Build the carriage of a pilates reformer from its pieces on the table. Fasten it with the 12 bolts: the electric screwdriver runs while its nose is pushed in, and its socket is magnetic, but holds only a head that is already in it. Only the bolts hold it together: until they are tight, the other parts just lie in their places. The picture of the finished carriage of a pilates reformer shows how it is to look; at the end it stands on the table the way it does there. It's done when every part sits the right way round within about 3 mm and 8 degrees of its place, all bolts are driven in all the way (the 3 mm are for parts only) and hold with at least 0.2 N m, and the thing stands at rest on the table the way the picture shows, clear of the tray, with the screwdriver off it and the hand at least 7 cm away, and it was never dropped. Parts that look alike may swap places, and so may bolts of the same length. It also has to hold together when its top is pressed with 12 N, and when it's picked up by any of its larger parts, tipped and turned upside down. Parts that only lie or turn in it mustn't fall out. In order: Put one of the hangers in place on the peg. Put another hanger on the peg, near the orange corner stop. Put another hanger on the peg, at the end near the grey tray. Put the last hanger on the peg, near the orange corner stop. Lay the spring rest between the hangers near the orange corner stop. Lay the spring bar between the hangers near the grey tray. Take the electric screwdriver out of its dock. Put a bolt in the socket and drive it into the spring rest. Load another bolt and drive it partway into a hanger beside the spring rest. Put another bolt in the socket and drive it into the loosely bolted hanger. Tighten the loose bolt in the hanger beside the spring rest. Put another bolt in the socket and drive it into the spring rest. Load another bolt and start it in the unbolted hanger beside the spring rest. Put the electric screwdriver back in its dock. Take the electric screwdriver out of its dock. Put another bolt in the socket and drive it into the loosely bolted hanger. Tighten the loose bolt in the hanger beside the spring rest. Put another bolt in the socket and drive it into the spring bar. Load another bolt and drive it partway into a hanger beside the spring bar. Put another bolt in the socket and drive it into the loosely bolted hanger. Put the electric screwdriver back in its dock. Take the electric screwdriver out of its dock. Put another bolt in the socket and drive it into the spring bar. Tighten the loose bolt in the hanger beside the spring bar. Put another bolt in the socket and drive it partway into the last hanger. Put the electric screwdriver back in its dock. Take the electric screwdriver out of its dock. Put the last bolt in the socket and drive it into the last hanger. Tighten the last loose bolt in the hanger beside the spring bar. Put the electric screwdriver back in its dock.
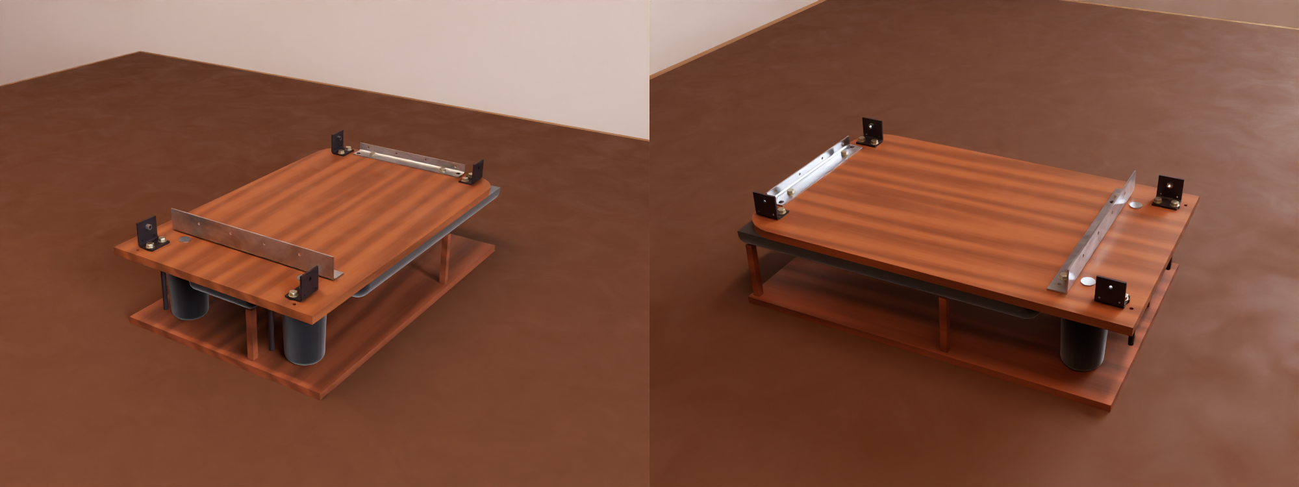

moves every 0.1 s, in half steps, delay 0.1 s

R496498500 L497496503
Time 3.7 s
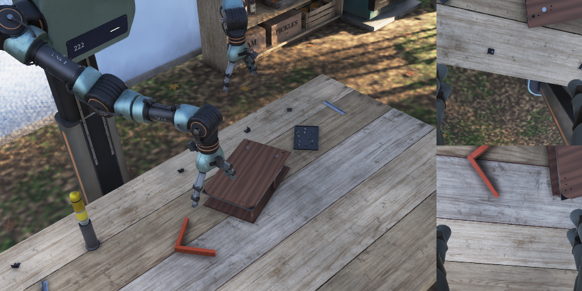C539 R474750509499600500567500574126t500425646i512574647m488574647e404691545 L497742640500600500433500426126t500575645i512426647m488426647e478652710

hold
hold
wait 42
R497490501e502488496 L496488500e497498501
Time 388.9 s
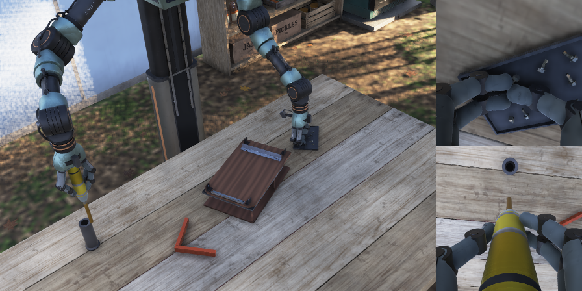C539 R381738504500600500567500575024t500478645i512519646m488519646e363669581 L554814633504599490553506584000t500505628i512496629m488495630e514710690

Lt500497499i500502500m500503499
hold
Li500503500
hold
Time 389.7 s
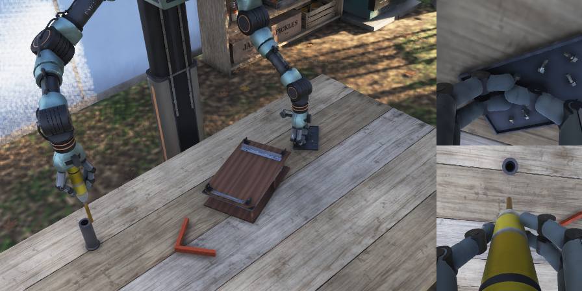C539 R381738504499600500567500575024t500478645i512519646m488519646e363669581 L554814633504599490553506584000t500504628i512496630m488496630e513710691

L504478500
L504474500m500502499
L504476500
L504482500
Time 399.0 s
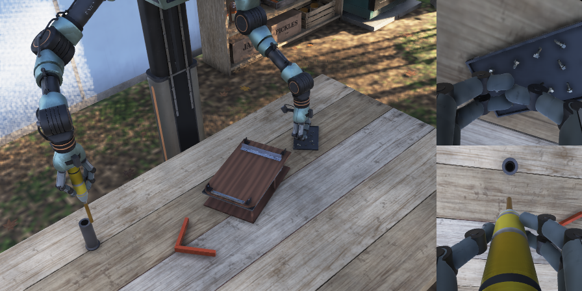C539 R381738504500600500567500575024t500478645i512519646m488519646e363669581 L555809633504600492551505586000t500505629i512496630m488496630e512710692

L495518513512478507500t500502500i500497500m500497500
L496516509508482506500t500506501i500493501m500494501
L500514506t500507501m500493501
L500512506m500495500
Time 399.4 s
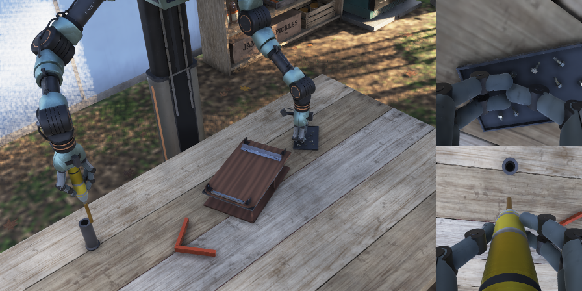C539 R381738504499600500567500575024t500478645i512519646m488519646e363669581 L554813635500600499538501592000t500508629i512493630m488493631e516708687

L500510504500500500500t500498500i500502500m500502500
Lt500498499i500501499m500502499
Lt500497499i500502499m500503499
L498502504t500496497i500503498m500503498
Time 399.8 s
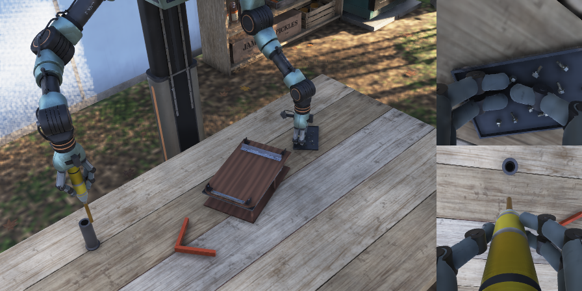C539 R381738504500600500567500575024t500478645i512519646m488519646e363669581 L554814635500600500538500592000t500509629i512492630m488492630e517708686

Lt500495498i500503499m500504499
hold
Lt500499500
Lt500500501i500501501m500500501
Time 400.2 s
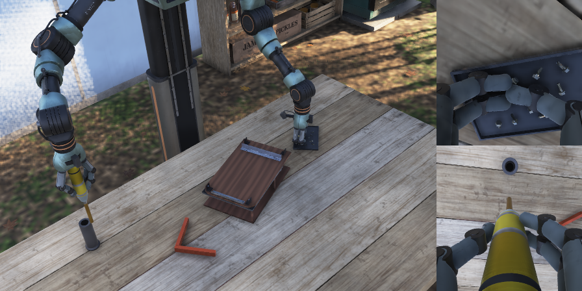C539 R381738504500600500567500575024t500478645i512519646m488519646e363669581 L554815635500600500538500592000t500505627i512494629m488495629e517708686

hold
Lt500499500
Li500501500m500501500
hold
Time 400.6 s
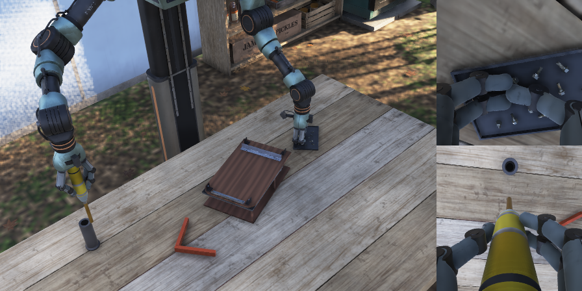C539 R381738504499600500567500575024t500478645i512519646m488519646e363669581 L554815635500600500538500592000t500506628i512495629m488495629e517708686

hold
hold
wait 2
L500498504
L500492504
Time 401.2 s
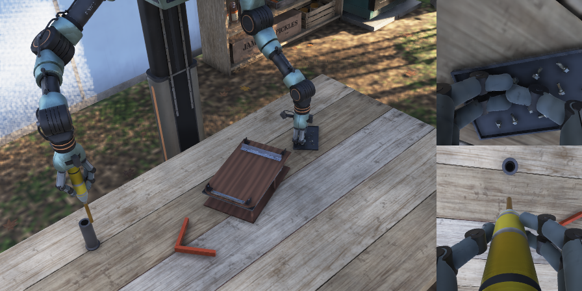C539 R381738504500600500567500575024t500478645i512519646m488519646e363669581 L554815635500600500538500592000t500506628i512495629m488495629e517708686

L504484502
L504476500
L506474500
L506476500
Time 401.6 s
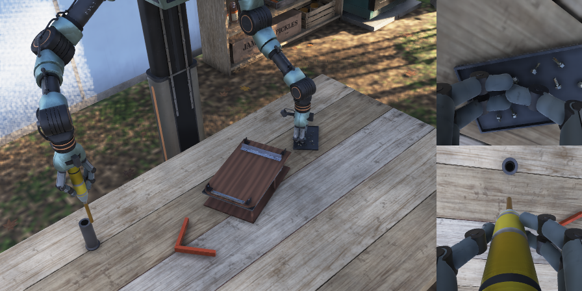C539 R381738504500600500567500575024t500478645i512519646m488519646e363669581 L555811635500600500538500592000t500505628i512495629m488495630e515709689

L504484502
L504492502
hold
L501498503
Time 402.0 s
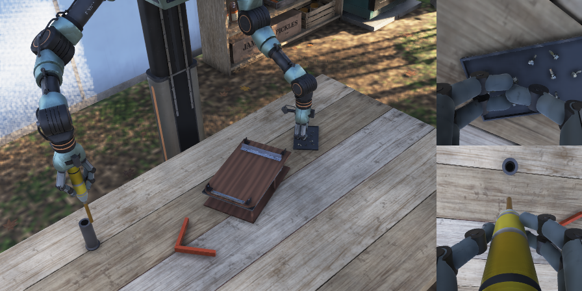C539 R381738504499600500567500575024t500478645i512519646m488519646e363669581 L556808634500600500538500592000t500505628i512495629m488495630e515709689

hold
hold
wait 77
R502494505500502500500 L499498502500498500500
R511488511502512496500 L496494500498488504500
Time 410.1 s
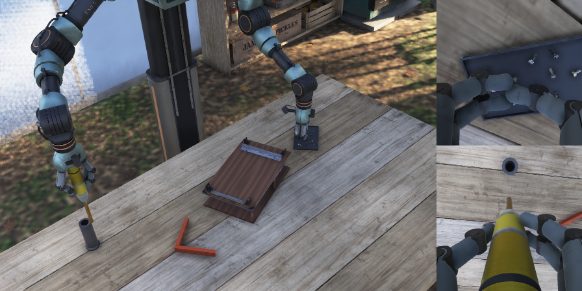C539 R381738504499600500567500574024t500478645i512519646m488519646e363669581 L555808634500600500538500593000t500505628i512495629m488495630e514709689

R523484518504524495500 L492488499496474505500
R538494529508540492500 L486486497494460508500
R553510539513554490500 L482486492495450513500
R562520545515562489500 L480484490495444517500
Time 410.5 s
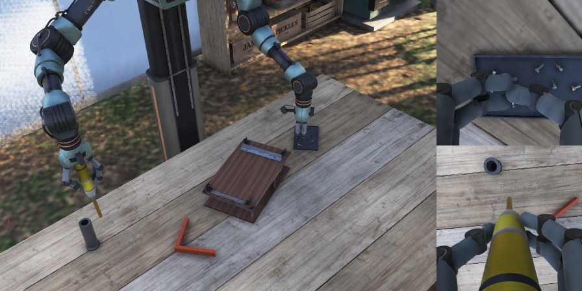C539 R389739509506600506585492551024t500478645i512519646m488519646e362670582 L552806633494600496510505599000t500505628i512495629m488495630e513710691

R562520545517562490500 L481482488495442517500
R565522546521564491500 L479480487495440517500
R567522547520562493500 L477480486496442520500
R568522550522564494500 L477480488500442522500
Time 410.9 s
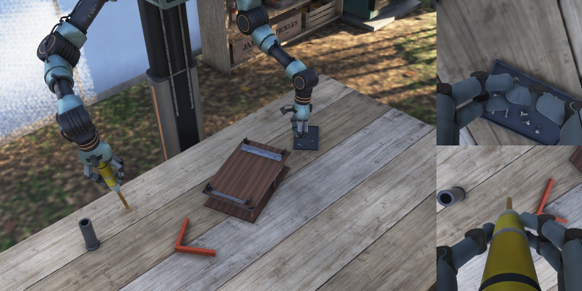C539 R404745519517598514598482505024t500478645i512519646m488519646e365676584 L547802629484598487465506594000t500505628i512495629m488495630e513710693

R566520551526562495500 L479480487500442522500
R566518551527560498500 L480478485501444524500
R568516554529560499500 L482476486503444525500
R570516555530560500500 L482474486502444527500
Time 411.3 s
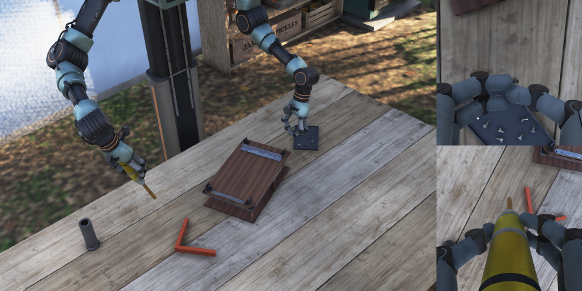C539 R419750530528593524588485456024t500478645i512518646m488519646e369684588 L543797626474594479428495570000t500505628i512495629m488495630e512711695

R571516553530560501500 L479472487504446528500
R571512553532558502500 L479472487506446528500
R570510555535556504500 L479474487507448531500
R570506555536556506500 L481474488507450531500
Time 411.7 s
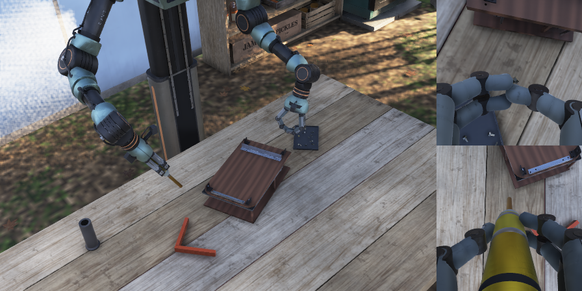C539 R435754542538587532561502420024t500478645i512518646m488519646e375691592 L538791622464589471410475535000t500505628i512495629m488495630e512711697

R570506557538554507500 L485476489507454529500
R571504559540554508500 L488482493507464525500
R571500559539552510500 L491490496504478517500
R573498558541550510500 L496496498501490507500
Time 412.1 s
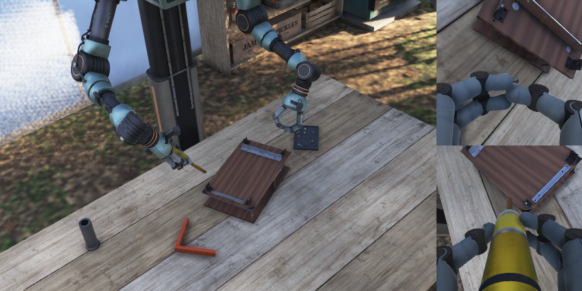C539 R452755554547579539523531408024t500478645i512519646m488519646e382698598 L535788619458583464410458508000t500505628i512495629m488495630e512711698

R575498559543550511500 L497498501501496503500
R575496559545548512500
R573496558546546515500m500479491
R575494559548544515500
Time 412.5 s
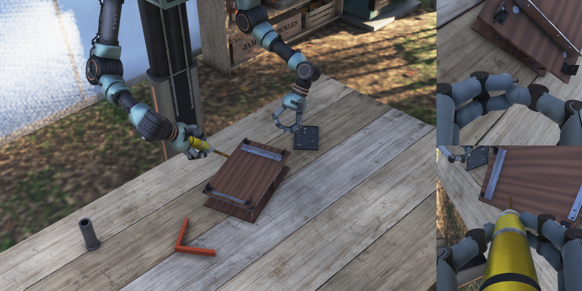C539 R469755566556569546487562422024t500478645i512519646m488519646e391705605 L535788619458583464410457506000t500505628i512495629m488495630e512711698

R576494562550542516500
R575494564551542517500
R572496562549540518500
R573502565551538519500
